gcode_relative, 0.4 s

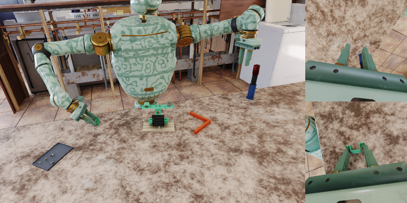R 306 -335 784, 11 70 -70, 99 -16 0, 37. L 412 438 1061, 0 0 -100, -98 -19 0, 31. Base. Camera 1249 -181 1392, -86 16 -49, 21 98 -5

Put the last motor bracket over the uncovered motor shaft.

T1 G91 G1 X0.4 Y-0.2 Z-3.8
